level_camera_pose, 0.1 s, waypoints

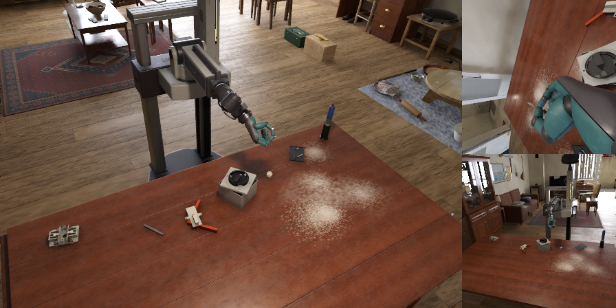R 211 843 1075, 99 8 -9, -12 76 -63, 0, tips 18 41 103, 20 54 103, 7 33 75, -8 29 68, -17 31 60. Base. Camera 1919, 2 66 75, 100 -3 0
R553711519599508491488576437000t500500500i500500500m500500500r500500500l500500500 B500500500

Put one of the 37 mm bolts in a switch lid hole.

R550710517599503486489580441000t501502498i501498498m500500499r500500498l501500501 B500501500
